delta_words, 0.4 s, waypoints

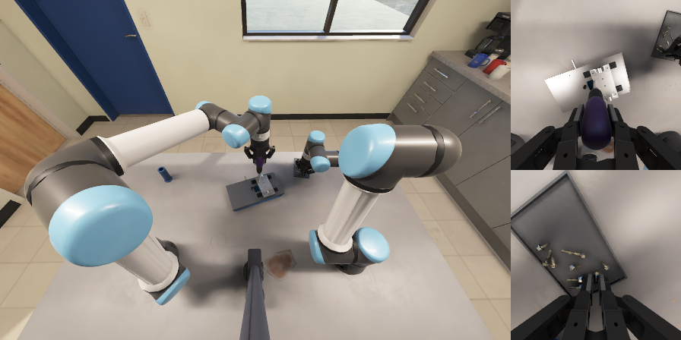R 288 828 603, 0 100 0, 77 0 -64, 8. L 19 599 509, 1 100 1, 100 -1 2, 34. Camera 1616, 0 80 60, 100 0 0

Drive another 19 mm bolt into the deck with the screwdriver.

R right 0 tipaway 0 open 1 L right 1 down 7 tipaway 0 close 10
